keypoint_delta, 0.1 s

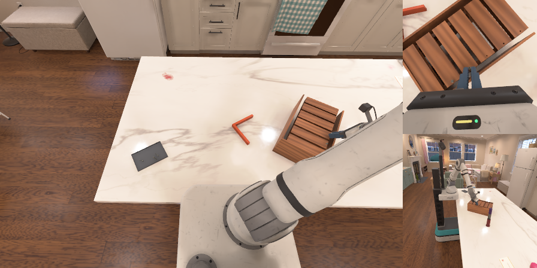R 559 628 389, -20 87 44, 91 0 41, 6. Base. Head 0 58. Camera 759, 0 85 53, 100 0 0

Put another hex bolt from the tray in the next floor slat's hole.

R500500500486500494514500506 B500500500
